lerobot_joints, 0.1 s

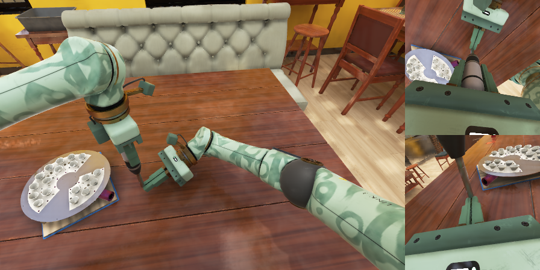R joints 65 4 -75 44 -71 84 -127, 482 102 803, -41 86 -30, 90 43 0, 2. L joints 92 30 -76 105 129 -126 -122, 478 112 951, 0 -1 -100, -87 -50 0, 32. Torso joints 265. Base. Head -8 46. Camera 177 -11 1301, 69 -10 -72, -14 -99 0
{"right_j1.pos": 65.1, "right_j2.pos": 3.9, "right_j3.pos": -74.7, "right_j4.pos": 44.2, "right_j5.pos": -71.3, "right_j6.pos": 84.0, "right_j7.pos": -126.8, "right_grip.pos": 2, "left_j1.pos": 91.6, "left_j2.pos": 30.5, "left_j3.pos": -75.8, "left_j4.pos": 105.2, "left_j5.pos": 129.0, "left_j6.pos": -125.8, "left_j7.pos": -122.3, "left_grip.pos": 29, "t1.pos": 265.2, "forward.pos": 0.0, "left.pos": 0.0, "turn_left.pos": 0.0, "pan.pos": -8.0, "tilt.pos": 45.6}

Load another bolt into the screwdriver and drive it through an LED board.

{"right_j1.pos": 65.0, "right_j2.pos": 3.9, "right_j3.pos": -74.6, "right_j4.pos": 44.2, "right_j5.pos": -71.2, "right_j6.pos": 84.0, "right_j7.pos": -126.9, "right_grip.pos": 0, "left_j1.pos": 91.1, "left_j2.pos": 30.2, "left_j3.pos": -75.0, "left_j4.pos": 105.1, "left_j5.pos": 129.2, "left_j6.pos": -126.8, "left_j7.pos": -126.5, "left_grip.pos": 20, "t1.pos": 265.3, "forward.pos": 0.0, "left.pos": 0.0, "turn_left.pos": 0.0, "pan.pos": -8.0, "tilt.pos": 45.6}
